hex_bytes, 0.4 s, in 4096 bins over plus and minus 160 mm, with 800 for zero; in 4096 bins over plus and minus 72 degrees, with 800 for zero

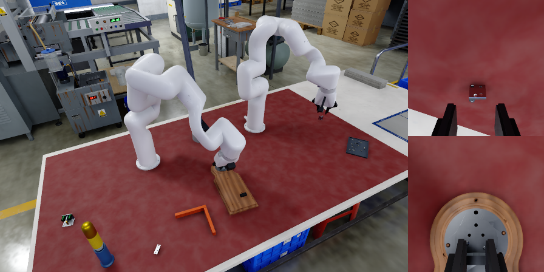R 45 802 838, -16 87 46, 95 1 31, 17. L 652 763 1226, 14 97 22, -84 0 54, 36. Camera 858, -3 60 80, 100 6 0

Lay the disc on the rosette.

800800800800800800A90800800800800800800998
